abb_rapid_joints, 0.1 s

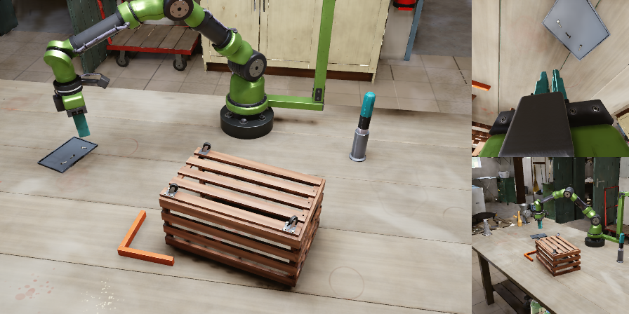R joints 42 39 -23 78 -5 81 -34, 273 -408 119, 0 6 -100, -84 -54 -3, 12. Camera 1207 175 805, -78 -14 -61, -16 99 -1
MoveAbsJ [42.4,39.1,-23.3,78.4,-5.5,81.2,-33.6], vmax, fine, tool0;
g_MoveTo 11.8;

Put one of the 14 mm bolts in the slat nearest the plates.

MoveAbsJ [46.3,43.3,-24.8,77.9,-1.3,75.7,-30.0], vmax, fine, tool0;
